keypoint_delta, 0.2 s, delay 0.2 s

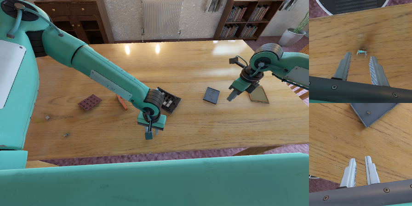R 364 438 348, 0 100 0, 82 0 57, 18. L -15 534 220, -2 100 -8, -97 0 26, 36. Base. Head -3 54. Camera 571, 0 81 58, 100 0 0

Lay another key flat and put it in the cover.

L499517500504500499495500500
